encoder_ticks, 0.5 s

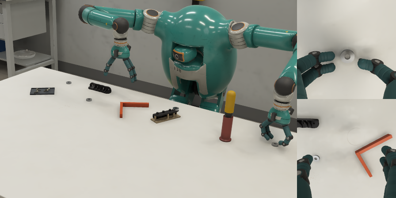R joints 102 79 -65 122 98 -90 -23, 435 -219 128, 0 0 -100, 0 100 0, 126, tips 0 -75 146, 12 74 147, -12 74 147. L joints 91 94 -85 84 -78 68 70, 498 514 14, 0 1 -100, 50 87 1, 38, tips 0 28 130, 12 -27 130, -12 -27 131. Torso joints 381. Base. Camera 2035 654 772, -84 -38 -38, -43 90 5
3208,2952,1312,3440,3160,1021,1791,126,0,-75,146,12,74,147,-12,74,147,3084,3119,1086,3004,1162,2820,2842,38,0,28,130,12,-27,130,-12,-27,131,381,0,0,2048

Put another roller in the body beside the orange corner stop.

3208,2952,1312,3441,3160,1022,1792,126,0,-75,146,12,74,147,-12,74,147,3078,3115,1086,2994,1168,2815,2834,38,0,28,130,12,-27,131,-12,-27,131,381,0,0,2048
